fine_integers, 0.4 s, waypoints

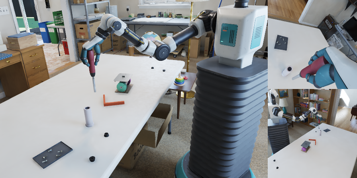R 677 -363 338, 6 2 -100, 96 -26 5, 23, tips 15 30 124, 23 68 125, 7 69 125, -10 43 56, -22 42 51. Base. Camera 1116 616 682, -52 -74 -43, -81 59 -4
67659,-36303,33818,24800,18945,862,2309,1543,3022,12428,2337,6765,12504,660,6897,12510,-1003,4268,5603,-2179,4180,5136,0,0,0

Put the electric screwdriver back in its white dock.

67611,-36415,33992,24800,18928,873,754,1714,4923,11817,2216,5942,12292,639,5941,12184,-1008,4235,5604,-2141,4178,5130,5392,1081,-17
